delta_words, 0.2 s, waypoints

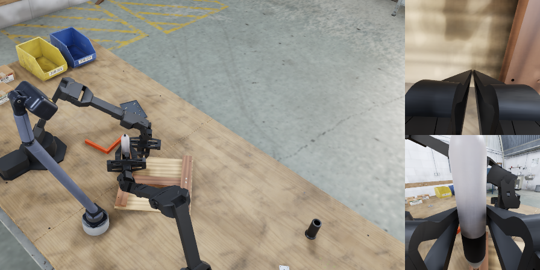R -197 1150 1103, -19 0 98, 98 0 19, 32. L -135 1321 1209, 0 100 0, -100 0 0, 3. Camera 1339, 7 69 72, 99 -10 0

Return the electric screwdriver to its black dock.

R right 0 tipaway 0 close 10 L right 0 tipaway 0 open 1
